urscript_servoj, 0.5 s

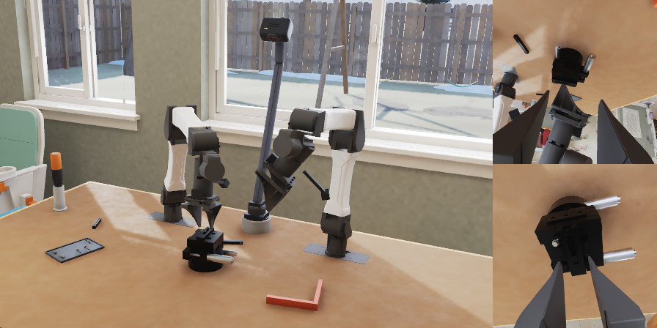R joints 47 21 78 73 97 39, 309 -27 127, 20 3 -98, -13 99 1, 34. L joints 13 -8 90 82 55 -65, 302 177 225, 8 -61 -79, 99 13 0, 64. Camera 1555 667 728, -87 -40 -28, -42 91 2
servoj([0.8144, 0.3606, 1.3550, 1.2660, 1.6943, 0.6779]) # right
rq_move(139) # right
servoj([0.2271, -0.1333, 1.5750, 1.4371, 0.9608, -1.1289]) # left
rq_move(39) # left

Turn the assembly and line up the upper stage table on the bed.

servoj([0.8145, 0.3583, 1.4267, 1.2013, 1.6943, 0.6781]) # right
